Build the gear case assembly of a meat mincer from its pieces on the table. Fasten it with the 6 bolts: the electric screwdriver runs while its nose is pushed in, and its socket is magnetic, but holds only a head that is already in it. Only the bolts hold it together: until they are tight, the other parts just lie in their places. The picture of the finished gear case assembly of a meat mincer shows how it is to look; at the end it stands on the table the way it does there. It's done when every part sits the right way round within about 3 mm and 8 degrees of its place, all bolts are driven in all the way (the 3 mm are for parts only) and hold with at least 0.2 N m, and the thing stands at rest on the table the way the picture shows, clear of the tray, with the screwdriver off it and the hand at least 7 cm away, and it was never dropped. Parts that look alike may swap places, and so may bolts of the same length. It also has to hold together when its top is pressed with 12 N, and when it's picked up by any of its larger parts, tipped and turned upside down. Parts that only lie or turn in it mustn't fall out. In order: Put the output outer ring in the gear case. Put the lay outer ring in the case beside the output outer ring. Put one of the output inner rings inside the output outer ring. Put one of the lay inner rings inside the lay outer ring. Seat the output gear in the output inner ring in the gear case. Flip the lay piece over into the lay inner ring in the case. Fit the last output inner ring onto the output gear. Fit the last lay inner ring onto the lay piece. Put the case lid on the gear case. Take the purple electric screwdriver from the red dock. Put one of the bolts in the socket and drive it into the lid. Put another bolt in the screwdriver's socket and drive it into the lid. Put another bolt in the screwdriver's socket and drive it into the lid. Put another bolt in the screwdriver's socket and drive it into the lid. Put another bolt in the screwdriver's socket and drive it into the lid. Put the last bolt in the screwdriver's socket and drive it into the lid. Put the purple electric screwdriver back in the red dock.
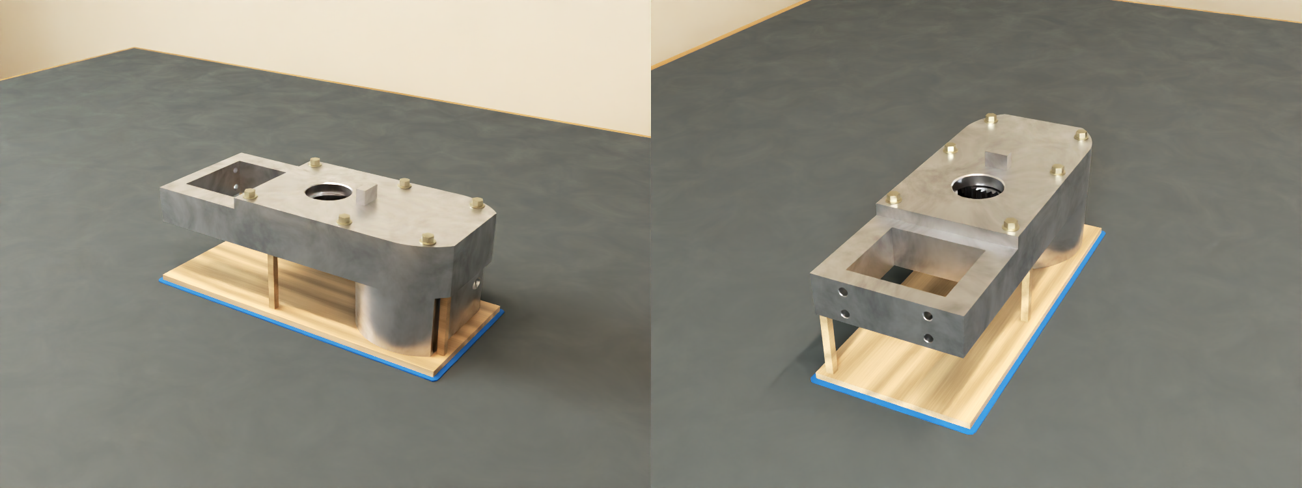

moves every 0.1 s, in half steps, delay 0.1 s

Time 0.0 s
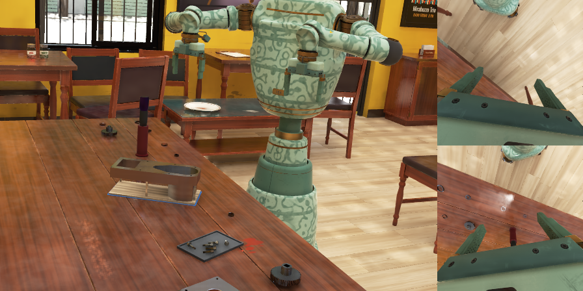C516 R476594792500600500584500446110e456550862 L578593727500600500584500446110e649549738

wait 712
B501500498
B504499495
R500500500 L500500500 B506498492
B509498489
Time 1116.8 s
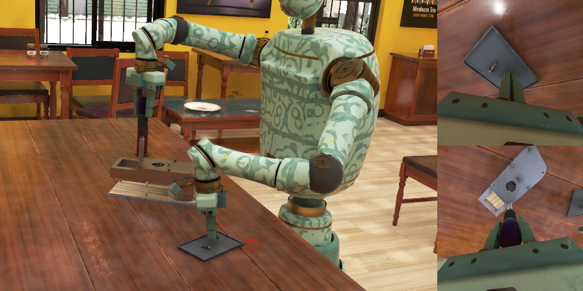C516 R451600651499600499581500442035e466544723 L508658581515599500511499599004e567603557

R503506501 L502460529517472507500
R501508502 L502464542524462507500
L504468550529454507500
L504470553532452505500
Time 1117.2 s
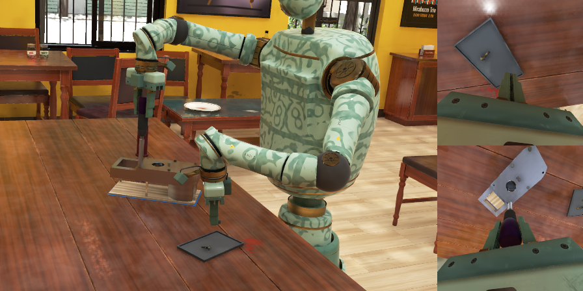C516 R451600651499600498581500442035e466545723 L508650588508598516489485598004e570600553

L504472557535452502500
L503472555536452499500
R500508500 L504474557538452498500
L504474557538454495500
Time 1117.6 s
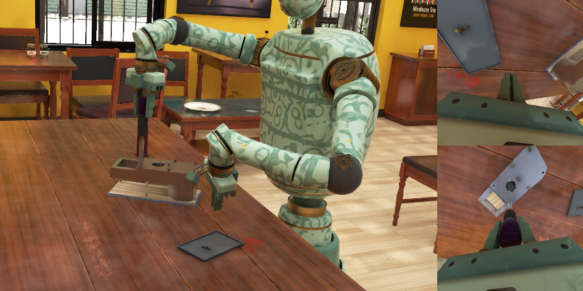C516 R451600651499600499581500442035e466545723 L508644599497592540456463582004e577600552

L503474560541456491500
L504476557542458489500
R500508500 L504476557542460486500e533524511
L506476558543464483500
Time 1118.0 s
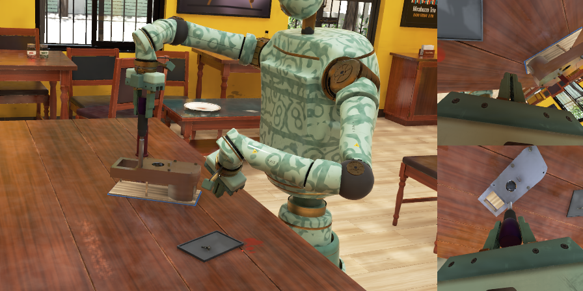C516 R451601651499600499581500442035e466545723 L509639611486577562431447550004e584603552

L506478558545466482500
L504480557546466480500
L504482557547470477500
L505482556547474477500
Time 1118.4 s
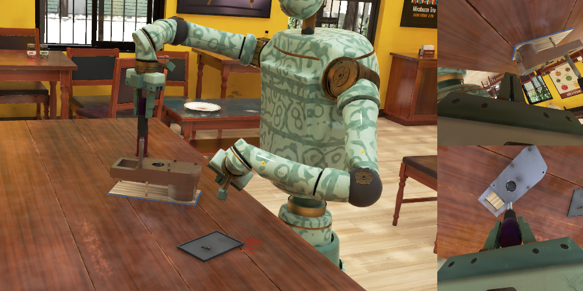C516 R451601651499600499581500442035e466545723 L510635623477556580416448512004e590608556

L505484556547476474500
L505486556549478473500
L506490553548482472500
L506492553548486472500
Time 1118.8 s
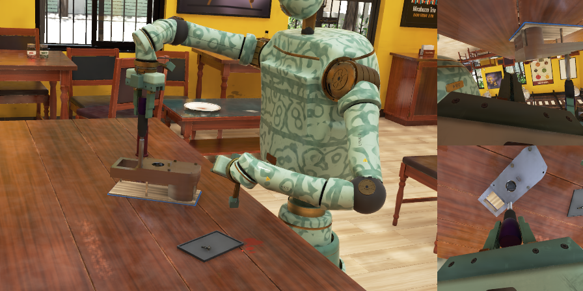C516 R451601651499600499581500442035e466545723 L511632635471530591408466482004e595615562

L506494549545490473500
L506498545541492475500
L505500534532494480500
L503502523523496488500
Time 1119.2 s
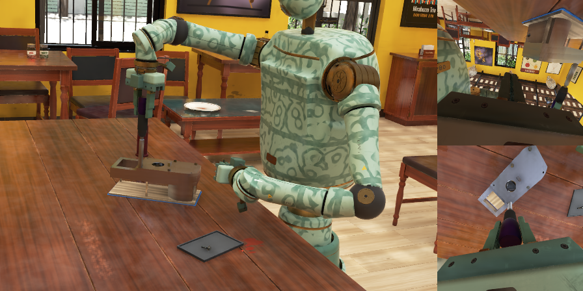C516 R451601651499600499581500442035e466545723 L512631644468507594405492468004e599622570

L500500513514500492500
L501500506
L501500502
hold
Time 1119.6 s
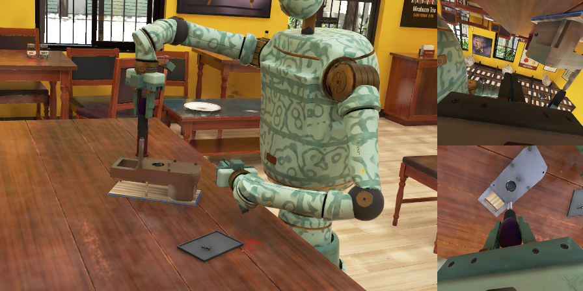C516 R451601651499600499581500442035e466545723 L513632647467500595405500467004e599625574

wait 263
R501504502
R501500502
R501494502
R501488502
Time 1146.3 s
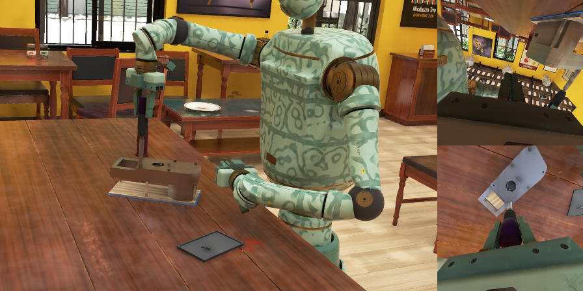C516 R451600651499600498581500441035e466545723 L513632647468500595405499468004e599625574

R500480500
R502466499
R509458500
R518456499
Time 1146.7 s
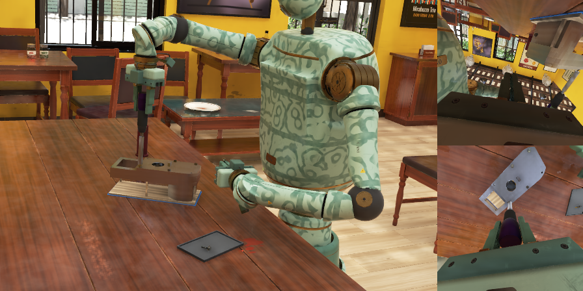C516 R451597651499600498581500442035e467542723 L513632647468500595405499468004e599625574

R535454497
R554454496
R573458492502500499500
R587462489
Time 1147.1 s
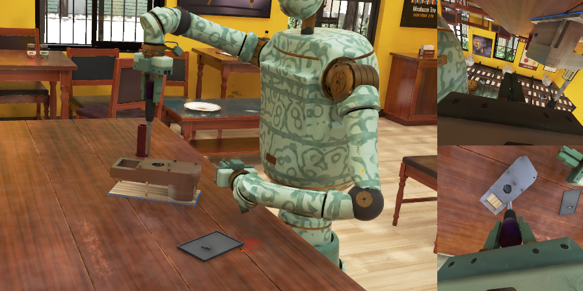C516 R458587650499600498581500441035e468536723 L513632647468500595405499468004e599625574

R596466489
R599470490
R602478490
R601484489
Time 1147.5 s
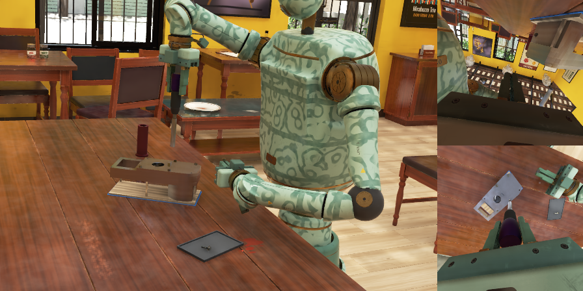C516 R477581648499600499581500441035e472527721 L513632647468500595405499468004e599625574

R599490490e516476471
R596496489
R589504488
R578508489
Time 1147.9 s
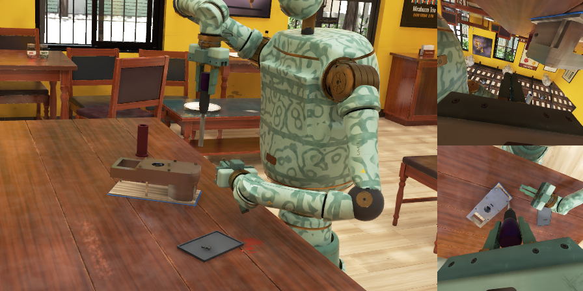C516 R498579646499600499581500441035e476521715 L513632647468500595405499468004e599625574

R560508493
R538504495
R520500498
hold
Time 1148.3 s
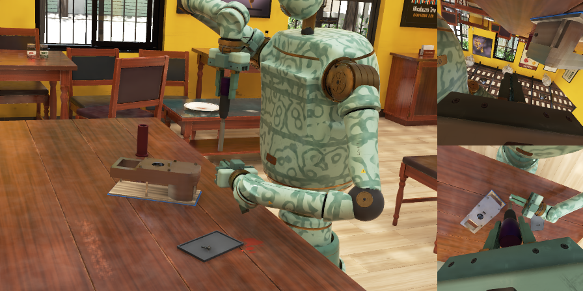C516 R510581644499600499581500441035e479518709 L513632647468500595405499468004e599625574

hold
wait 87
R501500502
R501504511495502498500
R501508522489502497500
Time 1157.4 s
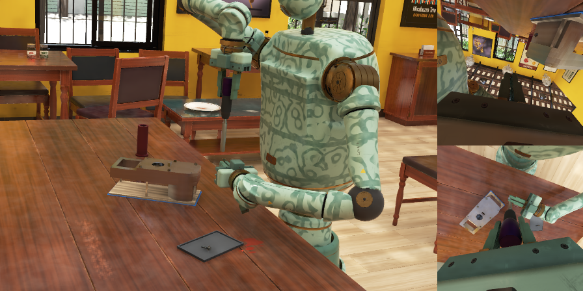C516 R511581644500600499581500441035e479518709 L513632647468500595405499468004e599625574

R498514535483500493500
R497518545480500493500
R499520544480500493500
R499518537483500493500
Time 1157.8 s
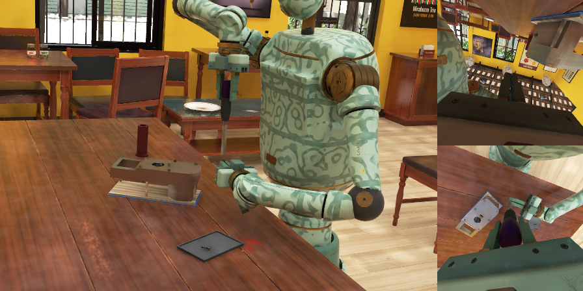C516 R510584651503599488580490442035e474523720 L513632647467500595405499467004e599625574

R499514523488500495500
R498508513494500497500 L500498500
R498504505
R501502502
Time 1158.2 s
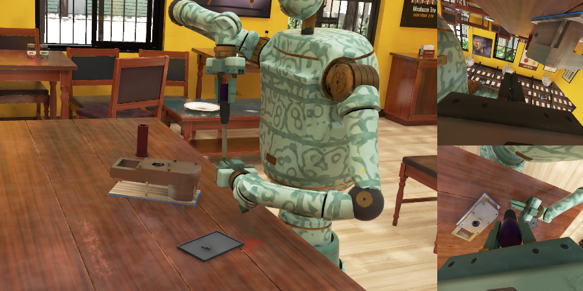C516 R510587656507597478580481443035e471530731 L513632647467500595405499467004e599625574

R503504501
R503504501
hold
hold
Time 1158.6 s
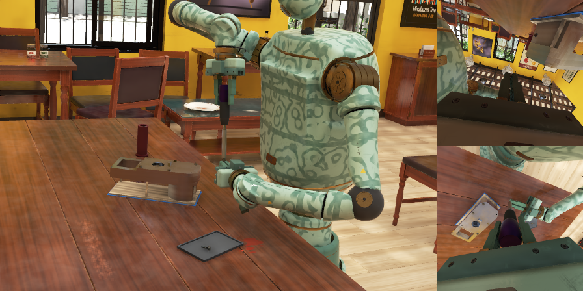C516 R510588656507597478580481443035e470530731 L513632647468500595405499468004e599625574

R500500500500500500500
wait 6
R502500499
R503500496
R503500494498496501500
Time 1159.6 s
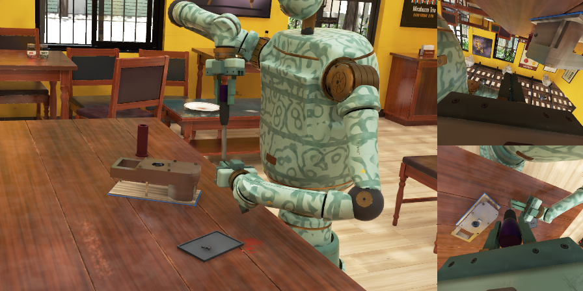C516 R510588656507597478580481443035e470530731 L513632647468500595405499468004e599625574

R503500494499488503500
R503500494500478504500
R504500491499470507500
R504500486502462508500
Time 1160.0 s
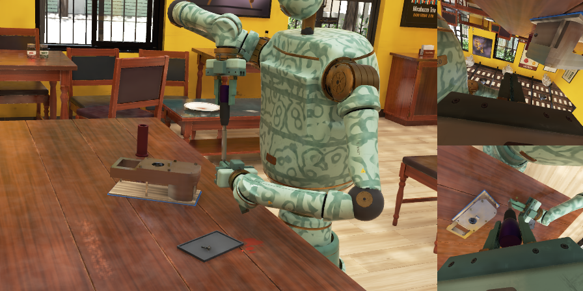C516 R510588655506598479586484452035e470530729 L513632647468500595405499468004e599625574

R505498484505458509500
R507496483505454509500
R507496483505452509500e498514462
R508496485505452509500 Le502500504
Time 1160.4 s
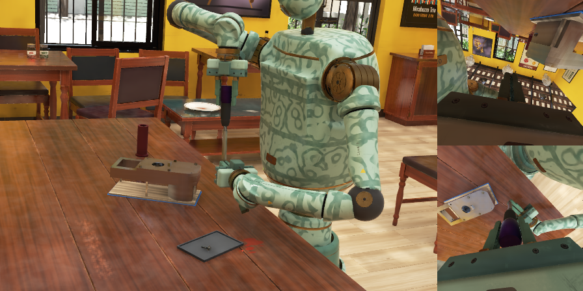C516 R511588652505599486598493481035e470531722 L513631647467500595405499467004e599625574

R506498485507450508500
R508494486507448508500
R508498486507448505500
R506496485507448505500
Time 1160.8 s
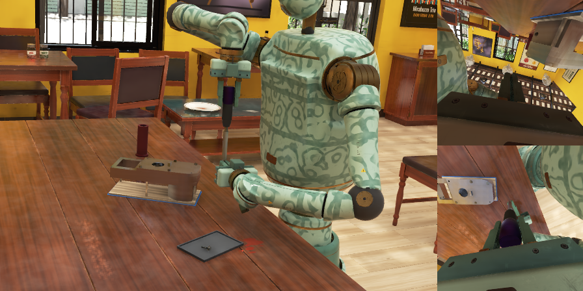C516 R513588649502600494599499517035e471532713 L513631647467500595405499467004e599625575

R504496486506448503500e501520468
R504496491505448502500
R504496498503448501500
R503496501499448498500
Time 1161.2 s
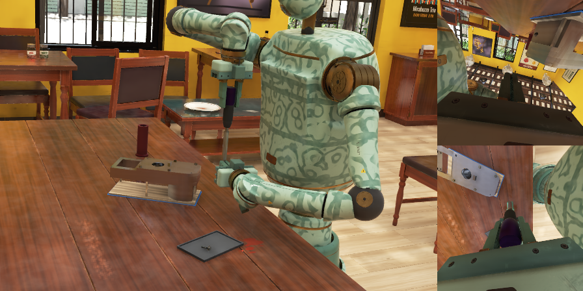C516 R513588646500600500585500553035e471535706 L513631647467500595405499467004e599625575

R501498502499452498500
R501500502499456498500
R501500502500458500500
R501498502500468500500
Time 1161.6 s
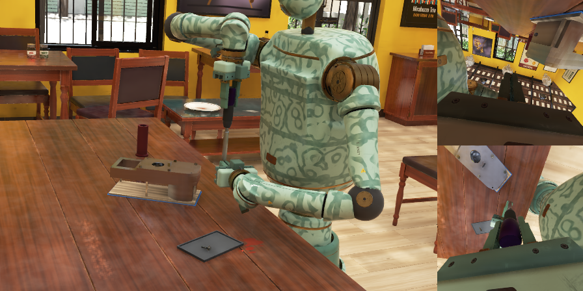C516 R513588647501600500562500579035e470540705 L513632647468500595405499468004e599625575

R501498502
hold
hold
hold
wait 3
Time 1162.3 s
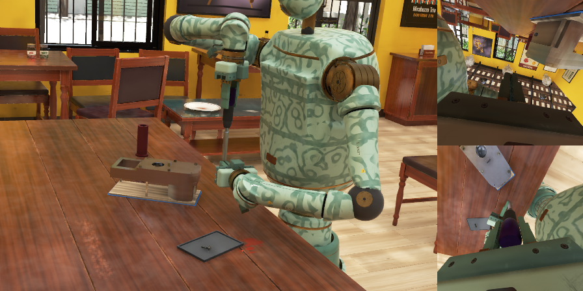C516 R513588647501600500553500584035e470542705 L513631647467500595405499467004e599625575

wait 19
L502500499500500500514
hold
L501500502
hold
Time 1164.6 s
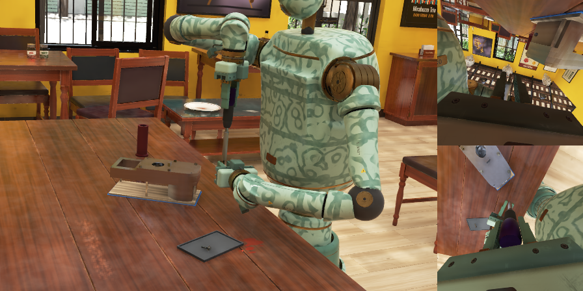C516 R513588647501600500554500584035e470542705 L513632647467500595405499467018e600625575

hold
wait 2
R502494499
R502488499
R501478502e501492502 L502500495
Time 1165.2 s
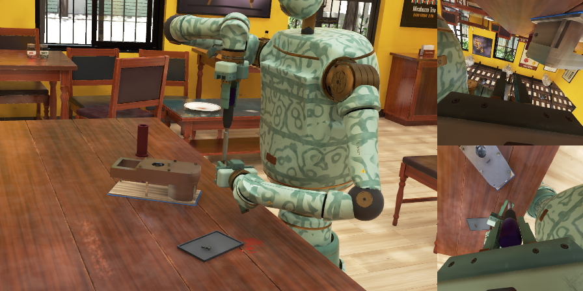C516 R513588647501600500554500584035e470542705 L513632647468500595405499468018e599625575

R501470502 L507500487
R493464504500506500500 L509500475
R481462508500516500500 L514498463498500501500
R466468516498530501500 L512498455492500507500
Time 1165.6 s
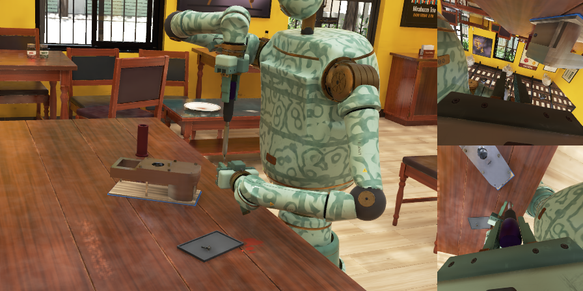C516 R513582647501600500555499584035e470538706 L514632644468500595405499468018e601624573

R447474524500542500500 L508498452484500513500
R435482531500552500500 L502498453475502521500
R429488532500558500500 L497498456464506526500
R426494536501558502500 L491498457458508532500
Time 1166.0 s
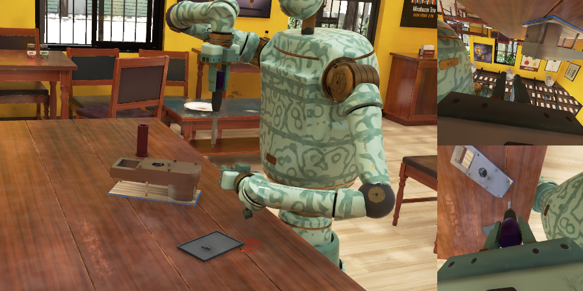C516 R502577652501600500576500565035e470533716 L515631634467508594406488469018e604619568

R424500537501558502500 L491502457455512534493
R423504535500560500500e498506556 L491506457455514534500
R423508535500560500500 L491506457453518535500
R425512534501560502500 L492508456455520534500
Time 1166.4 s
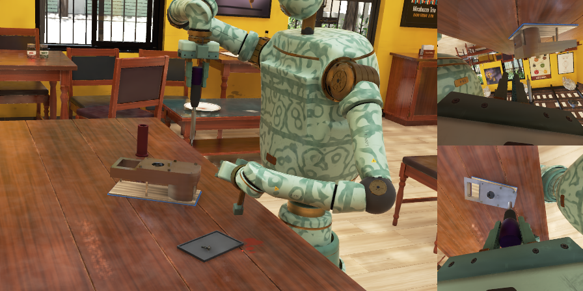C516 R486577659501600499596499526035e470532730 L514632625470530591411458485011e601614561

R427514533501560502500 L492508456455524531500
R429516532500558500500 L492510456456526528500
R431520533498558501500 L491512455456528528500
R433526532499556503500 L491512455456532528500
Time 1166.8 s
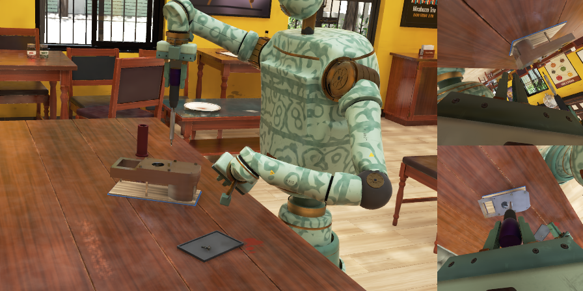C516 R470581666501600499599499483035e470533738 L512633616475553581423438517011e596609556

R438528529500554500500 L490514453457534526500
R451530522500544500500 L491516450458536523500
R467528515500530500500 L492514452459540520500
R482522510501516502500 L492514452459542520500
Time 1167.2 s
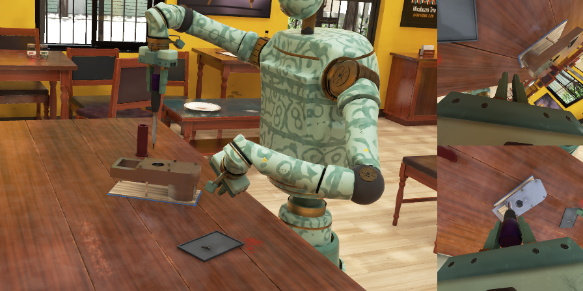C516 R457587671500600499585499447035e470536743 L510636606482572567444436553011e590606553

R493514504 L492516452459544517500
R500506500500502500500 L492518452462546514500
L493516454463546511500
L495516453464548508500
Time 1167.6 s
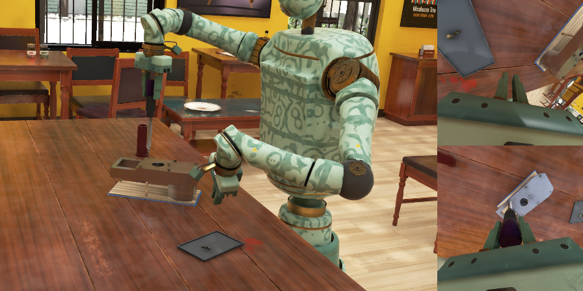C516 R454591673500600499581500441035e470538744 L508640596491587548474451583011e583603552

L493516454464550506500
L493518454465550503500
L493520454466550500500
L494520455469552497500
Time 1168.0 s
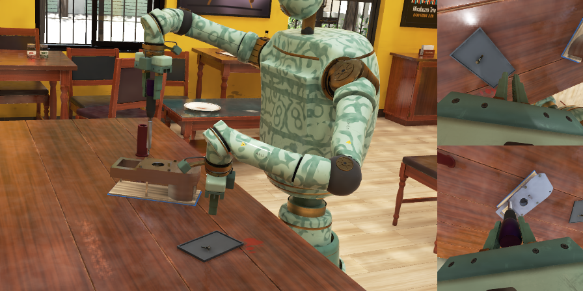C516 R454591673500600499580500441035e470538744 L506644586500597526510474596011e576601552

L496520454469552494500
L495518457473548492500
L496518463476544490500
L498514471482536492500
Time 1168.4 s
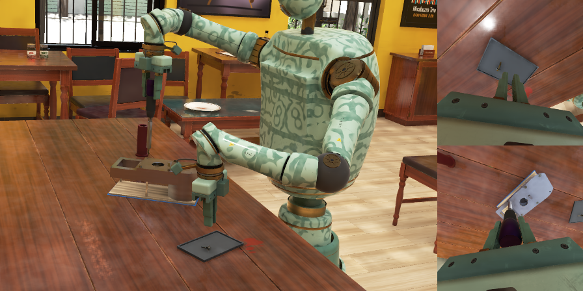C516 R454591673500600499580500441035e470538744 L505648577509600503544493589011e570600554

L499508482487524493500
L500502491494512497500
hold
L500500500
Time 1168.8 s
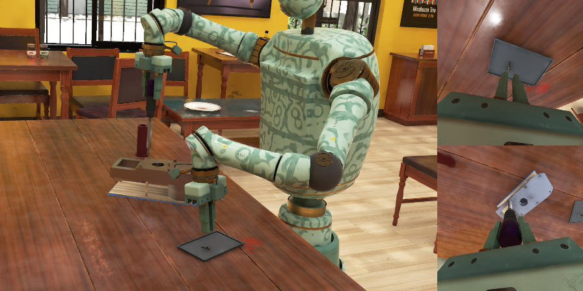C516 R454591673500600499580500441035e470538744 L505651572514599491561499580011e566601555

hold
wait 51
R500500500
R498504501
R496510500
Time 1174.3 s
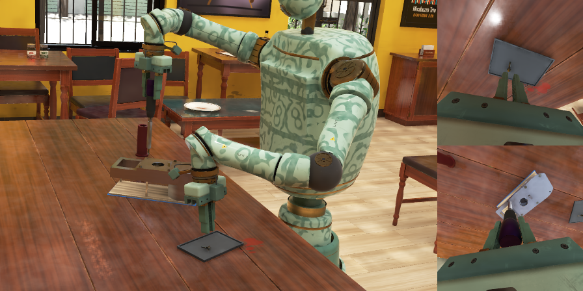C516 R454591673500600499580500441035e470538744 L505651572514599491561499580011e566601555

R497510499
R500506500
R503502501
R501502502
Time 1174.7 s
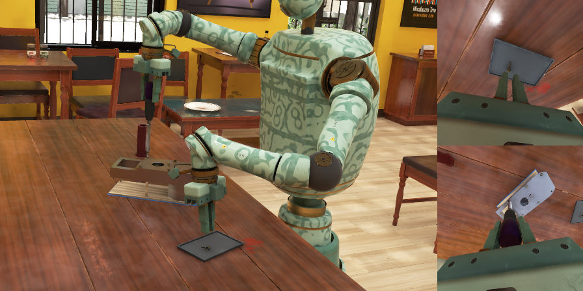C516 R453594672500600499580500441035e469540744 L505651572514599491561499580011e566601555

hold
R500502500
hold
R503500501
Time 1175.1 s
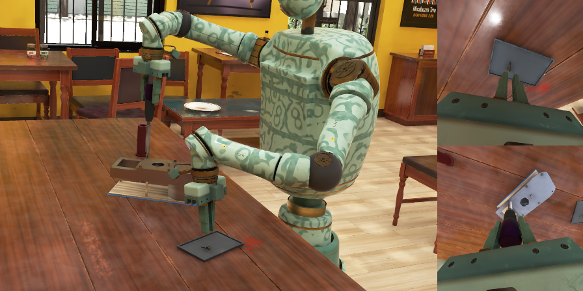C516 R453595672500600499580500441035e469540744 L505651572514599491561499580011e566601555

hold
hold
hold
hold
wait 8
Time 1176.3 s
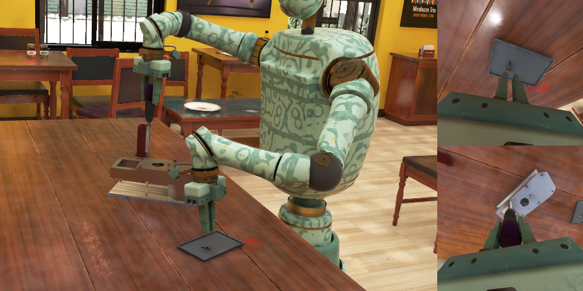C516 R454595673500600499580500441035e469540744 L505651572514599491561499580011e566601556

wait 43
R500496500
R500492500
hold
R503494501
R504498500
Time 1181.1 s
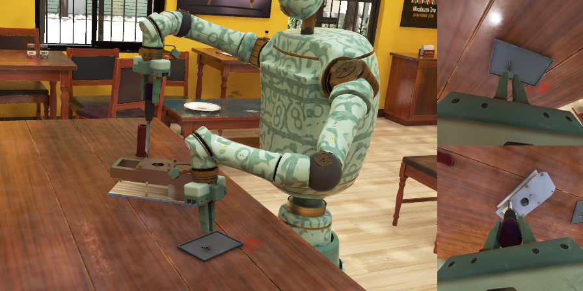C516 R453594672500600499580500441035e469540744 L505651572514599491561499580011e566601555

hold
R502500499
R500502500
R501502502
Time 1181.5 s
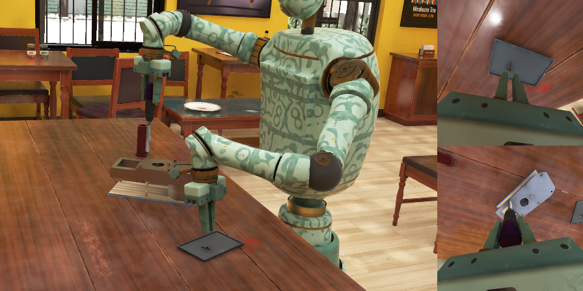C516 R454594672500600499580500441035e469540744 L505651572514599491561499580011e566601555

hold
R503498501
hold
hold
hold
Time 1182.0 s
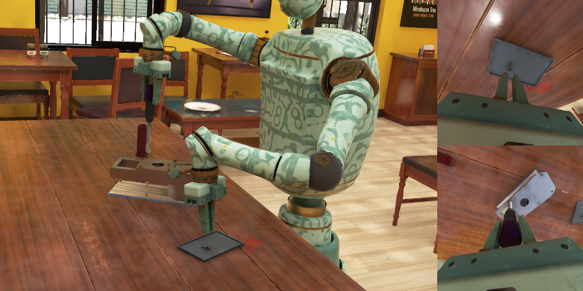C516 R454595672500600499580500441035e469541744 L505651572514599491561499580011e566601555

hold
hold
hold
hold
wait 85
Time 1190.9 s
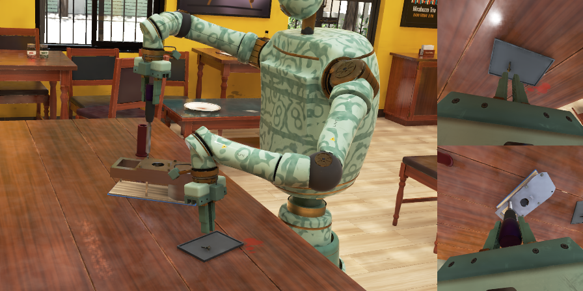C516 R454595672500600499580500441035e469541744 L505651572514599491561499580011e566601555

hold
hold
hold
hold
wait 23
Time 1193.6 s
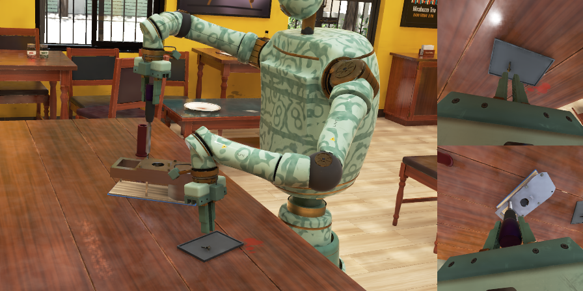C516 R454595672500600499580500441035e469541744 L505651572514599491561499580011e566601555

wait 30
R500500500 L500504500500498500500
R500504500 L498514501498496501500
R503506501 L496526500498492501500
R503508501 L493534499498488501500
R502508499 L494534501500490500500e497524520
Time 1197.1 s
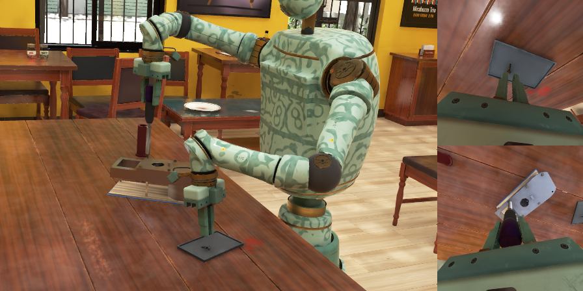C516 R454596672500600499580500441035e469541744 L504654572514599491558499581011e566602557

R500508500 L498528501500494500500
R500506500 L500520500
R503504501 L502516499
R503504501 L504512498
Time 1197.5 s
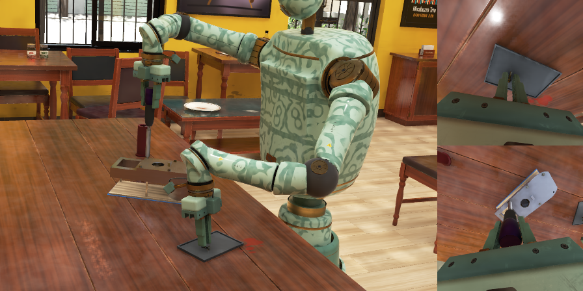C516 R454598672500600499580499441035e469542744 L503660573515599492554499584011e566606560

L504508498
R500504500 L502506499
R500504500
R500506500 L501500502500500500489
